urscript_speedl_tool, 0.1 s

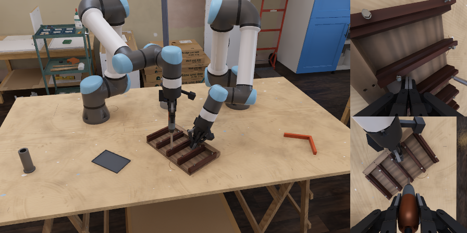R -6 640 1026, 1 100 1, 3 1 -100, 30. L 97 822 1068, -37 92 -15, -86 -40 -33, 0. Camera 1615, 1 53 85, 100 -1 0

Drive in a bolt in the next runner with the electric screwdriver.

speedl(in_tool([0.089, 0.099, -0.055, 0.00, 0.00, 0.00]), a=5) # right
rq_move(195) # right
speedl(in_tool([0.000, 0.000, 0.000, 0.00, 0.00, 0.00]), a=5) # left
rq_move(255) # left
